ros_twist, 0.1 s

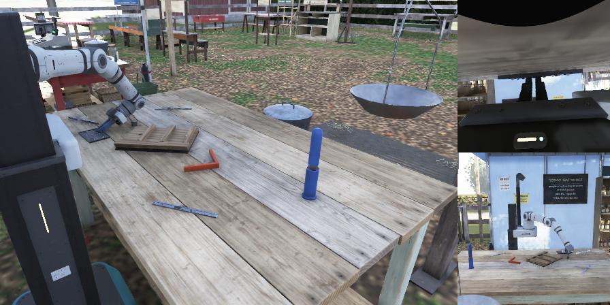R 481 -331 17, -6 88 -47, -100 -7 0, 6. Base. Camera -1012 9 578, 73 -53 -44, -59 -81 0

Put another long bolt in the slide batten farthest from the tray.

twist: {linear: {x: -0.006, y: -0.008, z: 0.035}, angular: {x: -0.04, y: -0.01, z: 0.00}}
gripper: {position: 0.000}
cmd_vel: {linear: {x: 0.000, y: 0.000}, angular: {z: 0.00}}
